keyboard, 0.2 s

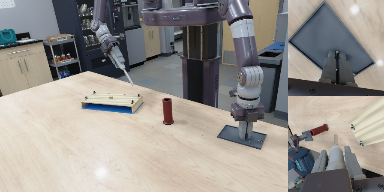R -144 250 1039, 42 76 -49, -52 64 56, 35. L 320 472 673, 0 100 0, 100 0 0, 9. Base. Camera 487, -4 39 92, 99 10 0

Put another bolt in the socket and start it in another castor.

R> x35 L> f1
